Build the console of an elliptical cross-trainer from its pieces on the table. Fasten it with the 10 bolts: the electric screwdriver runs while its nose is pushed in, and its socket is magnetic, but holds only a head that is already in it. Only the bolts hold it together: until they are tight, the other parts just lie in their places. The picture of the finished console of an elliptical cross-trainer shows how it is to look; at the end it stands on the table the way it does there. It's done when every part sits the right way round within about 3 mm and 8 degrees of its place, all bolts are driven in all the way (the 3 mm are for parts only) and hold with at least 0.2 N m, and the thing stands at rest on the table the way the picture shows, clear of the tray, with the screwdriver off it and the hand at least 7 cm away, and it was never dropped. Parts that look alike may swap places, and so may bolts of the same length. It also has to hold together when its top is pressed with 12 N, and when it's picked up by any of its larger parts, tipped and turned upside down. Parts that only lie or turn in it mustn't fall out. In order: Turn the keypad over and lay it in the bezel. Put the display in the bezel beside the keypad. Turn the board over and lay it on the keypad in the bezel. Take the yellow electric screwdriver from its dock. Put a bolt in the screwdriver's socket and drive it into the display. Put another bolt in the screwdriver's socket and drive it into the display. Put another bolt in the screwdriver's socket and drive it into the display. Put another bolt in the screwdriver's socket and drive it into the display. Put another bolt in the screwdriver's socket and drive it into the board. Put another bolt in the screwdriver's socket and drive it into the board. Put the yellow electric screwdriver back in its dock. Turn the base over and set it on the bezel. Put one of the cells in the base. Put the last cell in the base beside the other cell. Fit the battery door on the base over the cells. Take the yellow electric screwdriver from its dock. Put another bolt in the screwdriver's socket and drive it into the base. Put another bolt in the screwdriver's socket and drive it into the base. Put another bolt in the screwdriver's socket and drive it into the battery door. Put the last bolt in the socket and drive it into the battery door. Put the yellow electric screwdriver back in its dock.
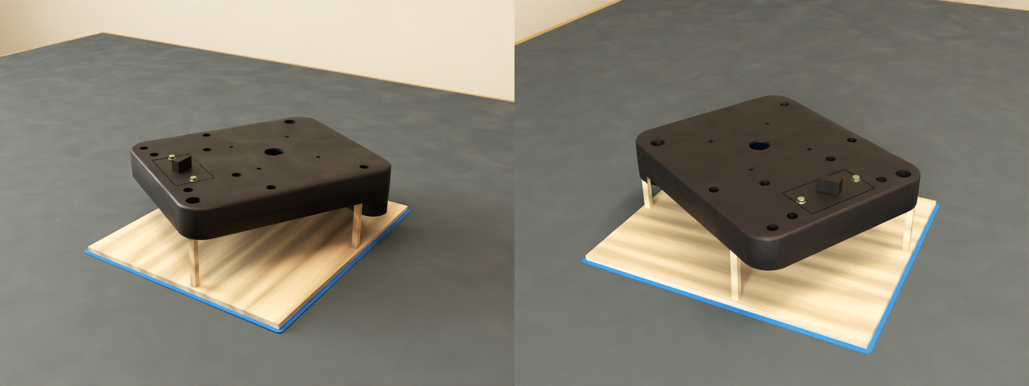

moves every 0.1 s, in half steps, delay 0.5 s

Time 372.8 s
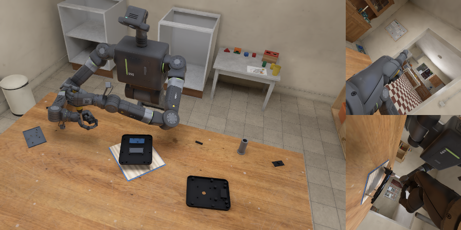C540 R408745508576519438563500578000t517539606i519551608m507545563r490543556l478542551e352740593 L387685514424488564562515577000t566405579i522456579m505459577r489459576l471453575e510726510

L507502505499504498500
R503496501 L504496503
hold
hold
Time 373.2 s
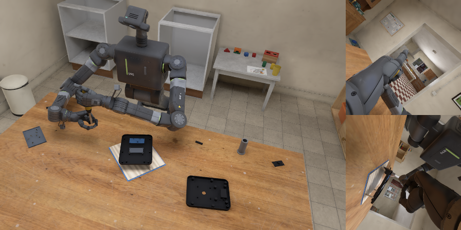C540 R408745508576519438563500578000t517539606i519551608m507545563r490543556l478542551e352740593 L396687519430488571569516571000t566405579i522456579m505459577r489459576l471453575e517730512

L503496501498500501500
hold
Ri505481483
hold
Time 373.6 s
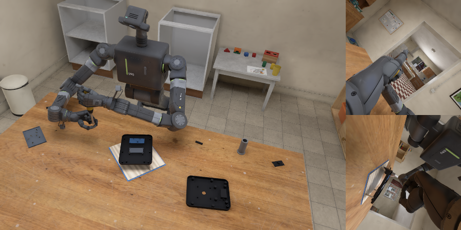C540 R408745508576519438563500578000t517539606i519551608m507545563r490543556l478542551e352740593 L397688519431488572570516570000t566405579i522456579m505459577r489459576l471453575e517731513

hold
hold
hold
hold
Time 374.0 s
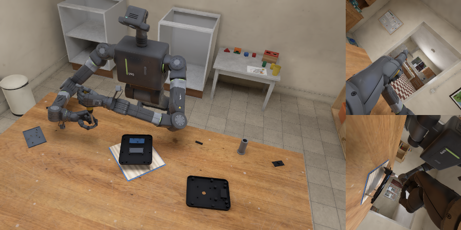C540 R408745508576519438563500578000t517539606i519551608m507545563r490543556l478542551e352740593 L397688519431488572570516569000t566405579i522456579m505459577r489459576l471453575e517731513

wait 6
R503494501
R503488501
R503482501
R501482502
R501484502
hold
R503492501
R503494501
R503492501
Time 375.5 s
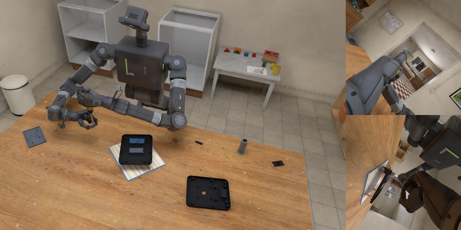C540 R408743508576519438563500578000t517539606i519551608m507545563r490543556l478542551e351740593 L397688519431488572570516569000t566405579i522456579m505459577r489459576l471453575e517731513

hold
R503494501
R504494503 L504498503
hold
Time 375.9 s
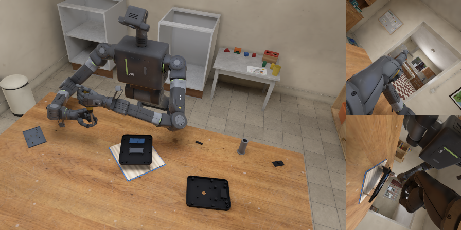C540 R408741508576519438563500578000t517539606i519551608m507545563r490543556l478542551e351739592 L397688519431488572570516569000t566405579i522456579m505459577r489459576l471453575e517731513

hold
R501494502
hold
hold
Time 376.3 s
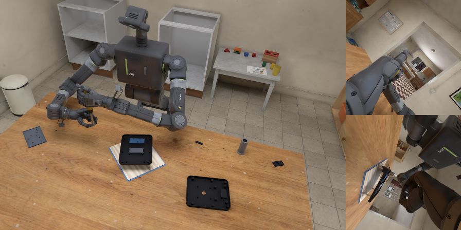C540 R408741508576519438563500578000t517539606i519551608m507545563r490543556l478542551e351739592 L397687519431488572570516569000t566405579i522456579m505459577r489459576l471453575e517731513

R502496499
hold
hold
hold
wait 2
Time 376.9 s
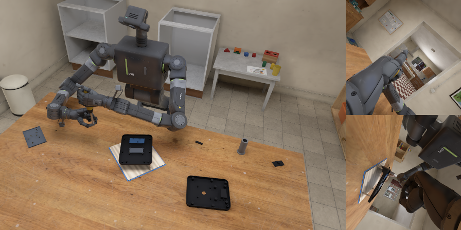C540 R408741508576519438563500578000t517539606i519551608m507545563r490543556l478542551e351739592 L397687519431489572570516569000t566405579i522456579m505459577r489459576l471453575e517731513

hold
R501496502500498500500
R501498502500494500500
R502498499500490500500
R503498501501488502500
R501496502501490502500
R500496504500498500500
R500496504500506500500
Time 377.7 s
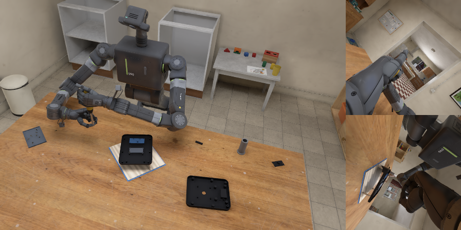C540 R408741508577519439562500579000t517539606i519551608m507545563r490543556l478542551e351739591 L397687519432489572570516569000t566405579i522456579m505459577r489459576l471453575e517731513

R500496504500516500500
R499496503501522502500e486500537
R501498502500520500500
R503498501500514500500t503520487 Li500501496
